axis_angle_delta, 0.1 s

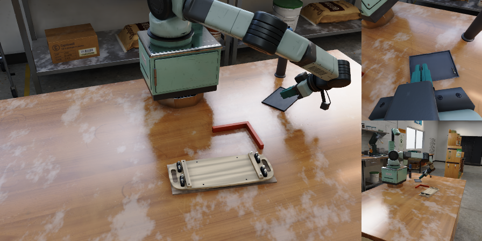R 187 357 812, -66 -34 -67, -52 85 8, 6. Camera 1178 -361 1541, -77 24 -59, 30 95 0

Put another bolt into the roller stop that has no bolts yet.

position: 1.6 -3.4 1.6; rotation: 0.62 0.10 -0.78 9.0; gripper: 0.4
